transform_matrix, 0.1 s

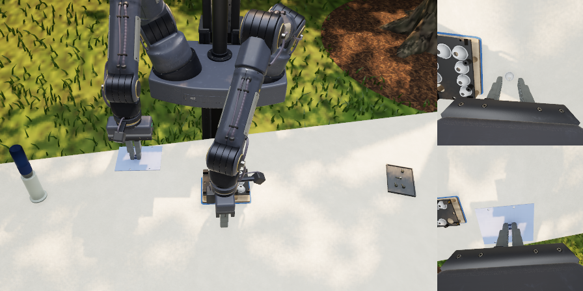R 467 -208 135, 0 0 -100, 7 -100 0, 7. L 589 40 33, 0 0 -100, 99 10 0, 33. Base. Camera 1233 56 920, -72 -3 -69, -5 100 0
right matrix: 0.997 0.075 -0.001 0.467 0.075 -0.997 0.000 -0.208 -0.001 0.000 -1.000 0.135; gripper: 0.007
left matrix: -0.104 0.995 0.003 0.589 0.995 0.104 0.003 0.040 0.002 0.003 -1.000 0.033; gripper: 0.033
base: 0.000 0.000 0.000

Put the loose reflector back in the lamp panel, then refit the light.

right matrix: 0.997 0.075 0.000 0.467 0.075 -0.997 -0.001 -0.208 0.000 0.001 -1.000 0.135; gripper: 0.000
left matrix: -0.105 0.995 0.003 0.588 0.995 0.105 0.002 0.041 0.002 0.003 -1.000 0.026
